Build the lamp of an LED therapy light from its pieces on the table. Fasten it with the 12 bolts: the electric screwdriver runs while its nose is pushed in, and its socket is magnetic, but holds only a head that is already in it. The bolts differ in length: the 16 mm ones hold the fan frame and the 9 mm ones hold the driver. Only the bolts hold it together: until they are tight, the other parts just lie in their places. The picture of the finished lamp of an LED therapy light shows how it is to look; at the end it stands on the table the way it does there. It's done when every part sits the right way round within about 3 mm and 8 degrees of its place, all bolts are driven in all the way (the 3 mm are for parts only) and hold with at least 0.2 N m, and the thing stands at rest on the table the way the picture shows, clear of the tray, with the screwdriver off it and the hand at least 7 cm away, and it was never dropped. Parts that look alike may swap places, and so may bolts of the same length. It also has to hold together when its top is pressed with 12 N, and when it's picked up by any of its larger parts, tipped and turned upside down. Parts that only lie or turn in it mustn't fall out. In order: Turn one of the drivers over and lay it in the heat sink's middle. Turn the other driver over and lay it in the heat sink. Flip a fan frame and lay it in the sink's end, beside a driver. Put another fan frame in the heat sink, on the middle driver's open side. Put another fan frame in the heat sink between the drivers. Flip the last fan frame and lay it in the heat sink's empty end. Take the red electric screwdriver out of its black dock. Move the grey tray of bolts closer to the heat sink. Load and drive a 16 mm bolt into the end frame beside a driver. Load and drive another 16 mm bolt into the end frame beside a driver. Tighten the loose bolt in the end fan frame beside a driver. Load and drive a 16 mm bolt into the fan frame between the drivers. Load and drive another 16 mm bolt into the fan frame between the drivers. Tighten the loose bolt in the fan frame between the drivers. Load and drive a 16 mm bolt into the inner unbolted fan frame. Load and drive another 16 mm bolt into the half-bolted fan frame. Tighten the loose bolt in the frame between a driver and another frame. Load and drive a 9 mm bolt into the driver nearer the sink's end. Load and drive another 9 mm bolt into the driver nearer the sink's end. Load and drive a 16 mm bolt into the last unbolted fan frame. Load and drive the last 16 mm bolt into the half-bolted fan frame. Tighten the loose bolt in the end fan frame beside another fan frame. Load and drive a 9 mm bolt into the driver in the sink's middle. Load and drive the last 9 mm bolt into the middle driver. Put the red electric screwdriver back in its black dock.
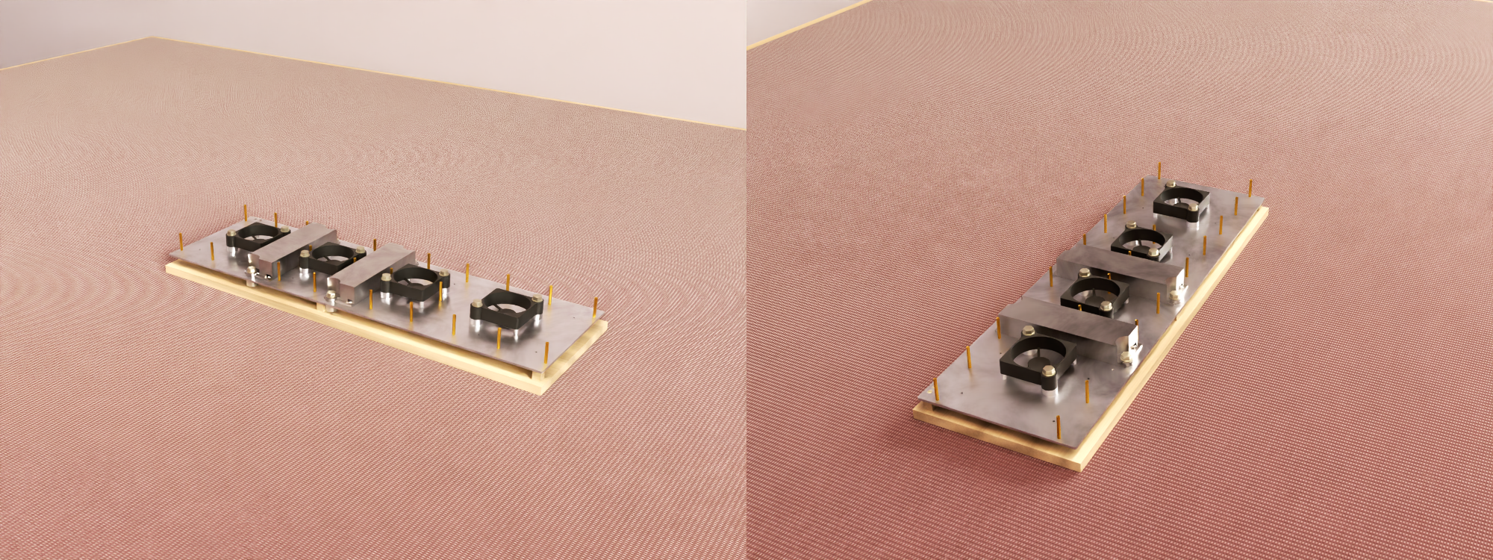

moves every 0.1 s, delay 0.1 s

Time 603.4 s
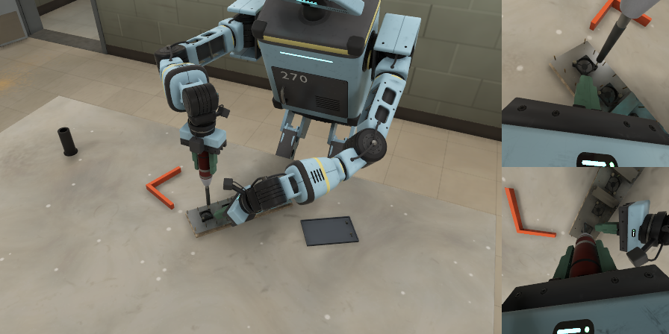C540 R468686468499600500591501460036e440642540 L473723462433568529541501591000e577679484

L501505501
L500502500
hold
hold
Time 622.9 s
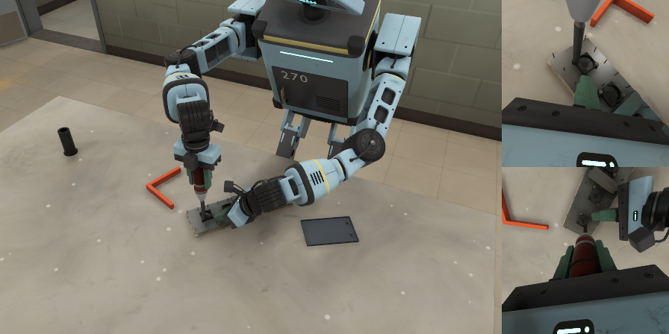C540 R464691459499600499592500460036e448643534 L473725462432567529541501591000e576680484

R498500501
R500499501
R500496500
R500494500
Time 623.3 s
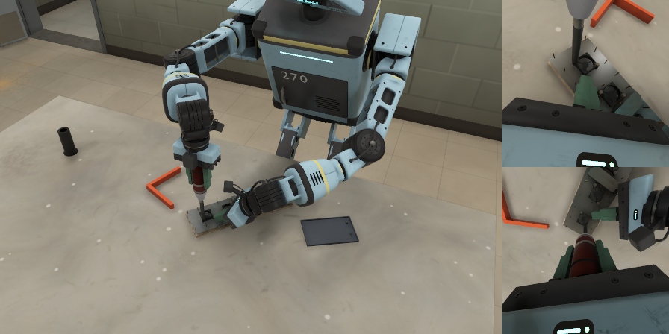C540 R464690459499600499591501460036e447643534 L473725462432567530541501591000e576680484

R500493500
hold
L501504500
hold
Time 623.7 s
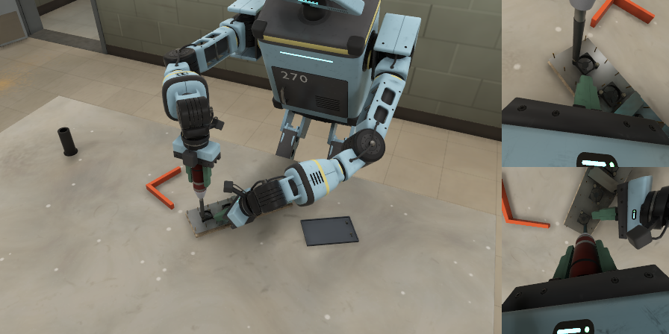C540 R464689459499600500591501460036e448642534 L473725462432567530541501591000e576680484

L501505500
hold
hold
hold
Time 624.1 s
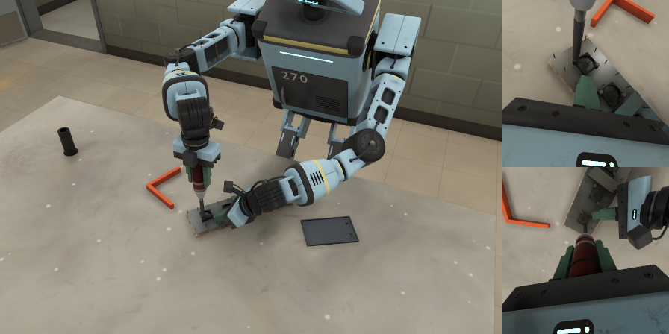C540 R464689459499600500591501460036e448642534 L473725462432567529541501591000e576680484

hold
hold
hold
hold
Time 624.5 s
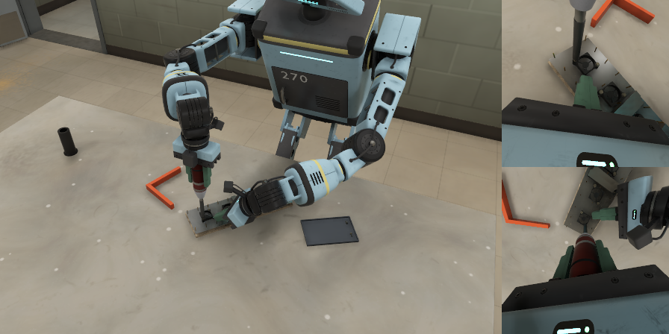C540 R464689459499600500591501460036e448642534 L473725462432567529541501591000e576680484

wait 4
R500501500
R499504500
R499506499
R499505499
R500507499
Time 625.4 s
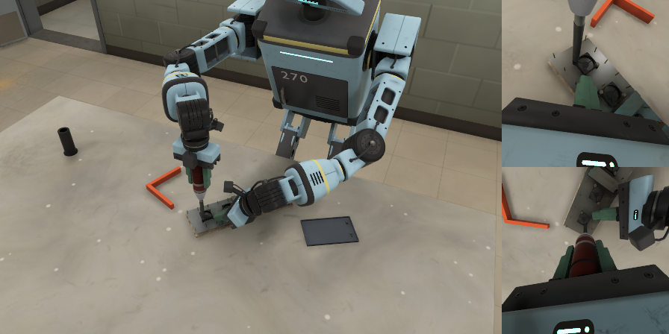C540 R464690459499600500591501460036e448643534 L473725462432567529541501591000e576680484

hold
hold
hold
R498505500
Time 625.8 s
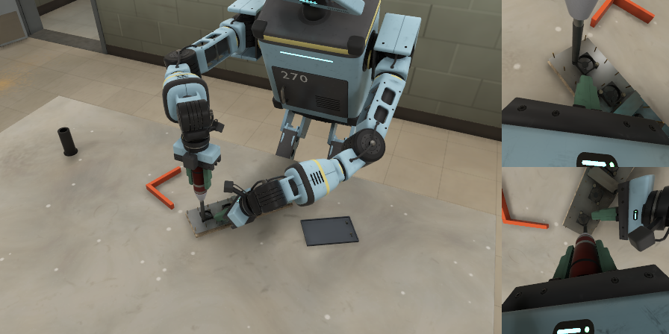C540 R464690459499600499592501460036e448643534 L473725462432567529541501591000e576680484

R499506500
hold
hold
R499505500
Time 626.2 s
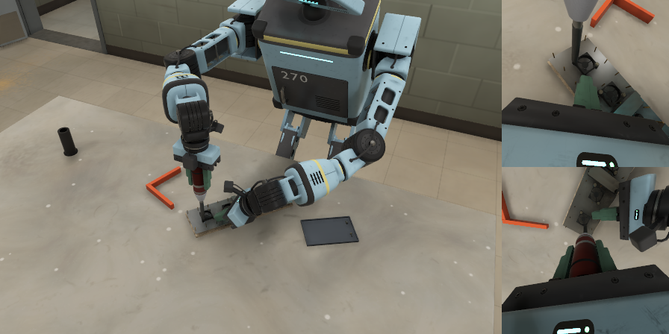C540 R464691459499600499592501460036e448643534 L473725462432567529541501591000e576680484

hold
R499506500
hold
hold
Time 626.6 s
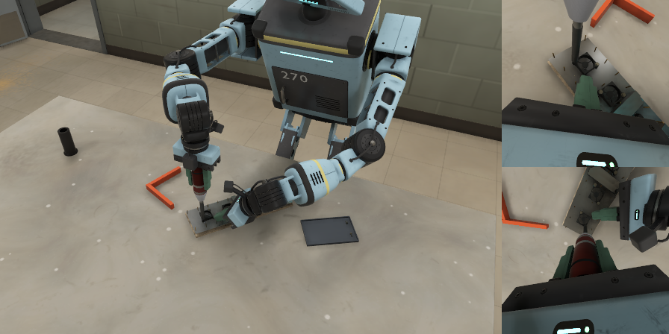C540 R464691459499600499592501460036e448643534 L473725462432567529541501591000e576680484

hold
R499506500
hold
hold
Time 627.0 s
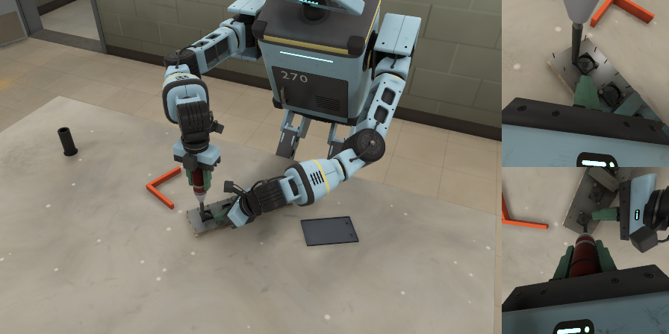C540 R464691459499600499592501460036e448644534 L473725462432567529541501591000e576680484

hold
R499506500
hold
hold
